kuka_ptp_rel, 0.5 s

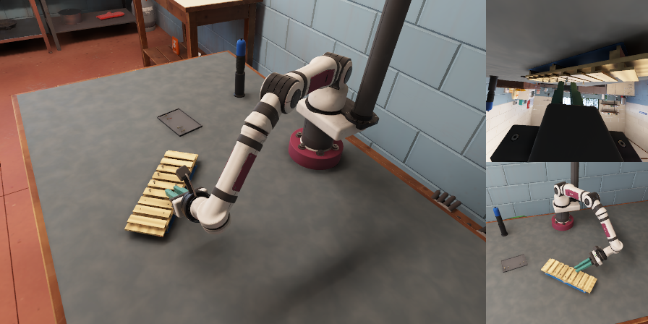R joints -23 73 62 -86 99 -71, 484 -13 54, 4 -88 -48, 100 4 1, 12. Camera 667 580 685, -42 -63 -66, -85 53 4

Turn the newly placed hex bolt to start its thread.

PTP_REL {A1 11.26, A2 -16.26, A3 14.18, A4 32.56, A5 -30.16, A6 -7.55}
GRIP(18.0)
